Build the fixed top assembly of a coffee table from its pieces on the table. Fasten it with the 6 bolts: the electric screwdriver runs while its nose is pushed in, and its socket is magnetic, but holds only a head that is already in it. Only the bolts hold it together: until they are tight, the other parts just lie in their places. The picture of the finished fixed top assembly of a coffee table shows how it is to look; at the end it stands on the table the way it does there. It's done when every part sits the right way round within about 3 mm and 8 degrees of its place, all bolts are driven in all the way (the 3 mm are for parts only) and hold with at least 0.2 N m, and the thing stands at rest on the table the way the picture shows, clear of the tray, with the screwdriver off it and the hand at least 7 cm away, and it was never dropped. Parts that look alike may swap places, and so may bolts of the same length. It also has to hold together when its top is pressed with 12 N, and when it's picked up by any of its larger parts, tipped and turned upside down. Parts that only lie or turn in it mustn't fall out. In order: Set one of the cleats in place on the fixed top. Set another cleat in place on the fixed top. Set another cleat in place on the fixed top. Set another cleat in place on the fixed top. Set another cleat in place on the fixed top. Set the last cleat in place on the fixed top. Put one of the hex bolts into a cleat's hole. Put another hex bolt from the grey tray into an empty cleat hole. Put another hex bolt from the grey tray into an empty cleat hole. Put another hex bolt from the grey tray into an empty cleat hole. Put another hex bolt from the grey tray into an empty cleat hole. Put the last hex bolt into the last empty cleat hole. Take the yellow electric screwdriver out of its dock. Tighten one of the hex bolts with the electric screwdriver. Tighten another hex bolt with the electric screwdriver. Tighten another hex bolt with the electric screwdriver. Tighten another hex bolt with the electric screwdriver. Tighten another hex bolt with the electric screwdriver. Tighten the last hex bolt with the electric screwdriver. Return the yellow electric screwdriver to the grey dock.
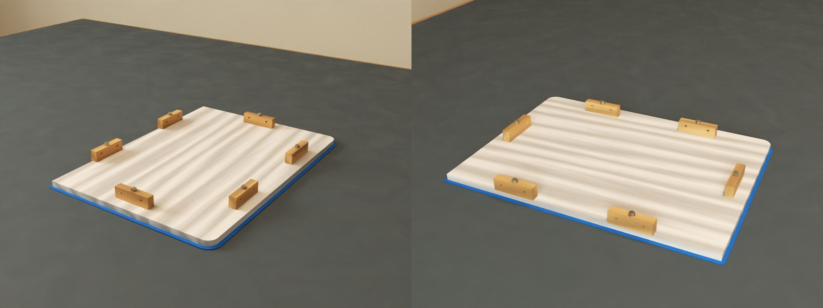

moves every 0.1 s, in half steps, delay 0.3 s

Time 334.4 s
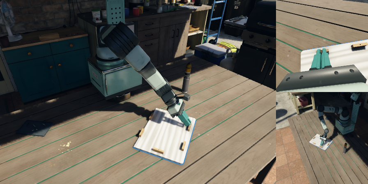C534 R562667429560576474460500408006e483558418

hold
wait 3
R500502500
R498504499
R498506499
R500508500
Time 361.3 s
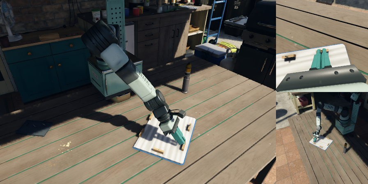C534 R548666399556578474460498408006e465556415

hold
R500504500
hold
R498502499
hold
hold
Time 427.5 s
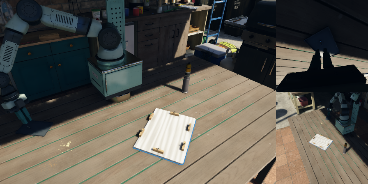C534 R363663428536592483544499590013e374552485

R496516502493500486500
R499518502495500493500
R500514500
hold
hold
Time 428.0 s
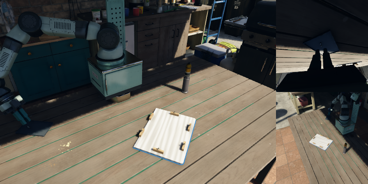C534 R361666429552581475544500590013e370565490

hold
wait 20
R500502500
R500506500
R500512500
R500514500
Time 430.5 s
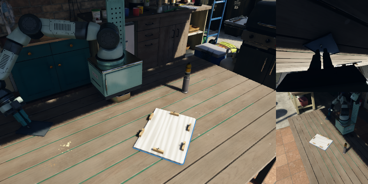C534 R361668429553581474543501590013e370565490

R500514500
R500512500
R500508500
R500504500
R500504500
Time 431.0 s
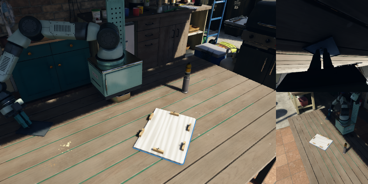C534 R361671429553581474543501590013e369568489

hold
R500500500500500500487
hold
hold
hold
hold
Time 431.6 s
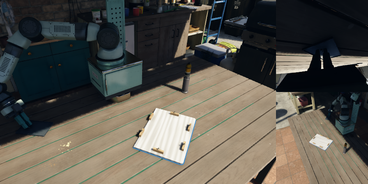C534 R361672429553581474543501590013e369569489

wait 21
R500496500
R501488498
R509474495502500501500
R520464491502500504500
R539462480505500509500
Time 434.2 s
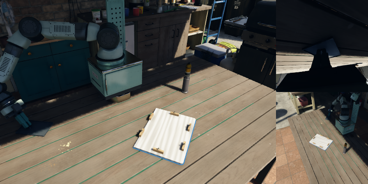C534 R362671429553581474543501590006e369568489

R560464471507500514500
R576470467509500518500
R588478469509500520500
R591482471509500520500
R594484474509498520500
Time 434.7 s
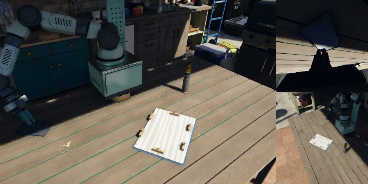C534 R375662423544587478544501590006e375550484

R596486475512498520500
R597490476512500520500
R598490482511500522500
R595492488509500520500
R599492490509500520500
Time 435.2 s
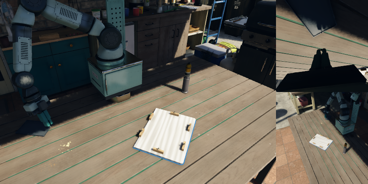C534 R400658417526596487543501590006e392531465

R599494493511500522500
R596494496511500522500
R598496500511498522500
R600496504512498523500
R599498506511500522500
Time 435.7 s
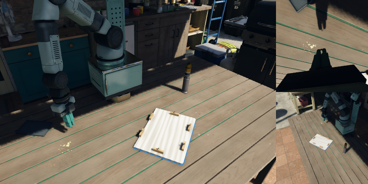C534 R427656415506600495543502590006e425520443

R605498511511500522500
R599500514512500523500
R600500517512498523500
R599502521512498523500
R601502526512498523500
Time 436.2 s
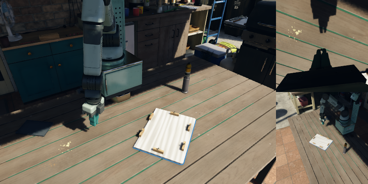C534 R456655418483598506543502590006e471519436

R595502529511500522500
R596502532512500523500e616532551
R593504535512498523500
R592506539512498523500
R589508542512500523500
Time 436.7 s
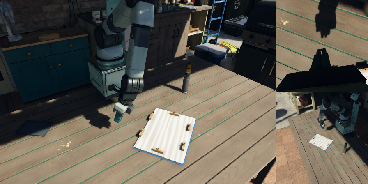C534 R479656425464592515542502591006e507526447

R590508548513500526500
R584510548513500526500
R582514549514500524500
R573518550512500523500
R560522544510500519500
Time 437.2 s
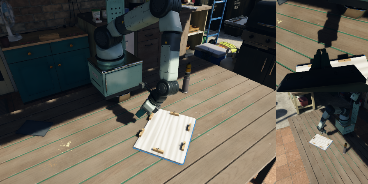C534 R506658439442578525541502591006e529539460

R545526534509500515500e533556519
R526526522505502509500
R509522508
R502514501
hold
